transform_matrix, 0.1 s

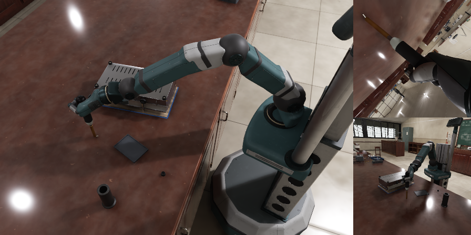R 716 459 177, 98 -1 -21, -3 99 -17, 0, tips 36 65 101, 20 36 72, 5 35 70. Base. Camera 13 847 944, 34 -53 -78, -84 -53 -1
matrix: -0.204 -0.026 0.979 0.716 -0.168 0.986 -0.009 0.459 -0.964 -0.167 -0.205 0.177; gripper: 0.000; thumb: 0.036 0.065 0.101; index: 0.020 0.036 0.072; middle: 0.005 0.035 0.070
base: 0.000 0.000 0.000

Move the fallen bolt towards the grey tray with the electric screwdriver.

matrix: -0.210 -0.031 0.977 0.715 -0.168 0.986 -0.005 0.459 -0.963 -0.165 -0.212 0.178; thumb: 0.033 0.075 0.095; index: 0.022 0.043 0.054; middle: 0.006 0.045 0.054
